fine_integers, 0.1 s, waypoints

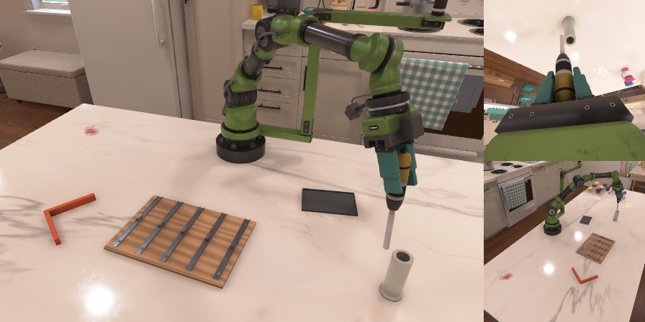R 434 447 269, 30 33 -90, -82 57 -6, 35. Camera 988 351 632, -79 -28 -54, -33 95 -1
43380,44694,26891,-12660,23847,2156,3479

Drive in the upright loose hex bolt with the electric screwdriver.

43418,41971,26754,-11833,24309,1554,0
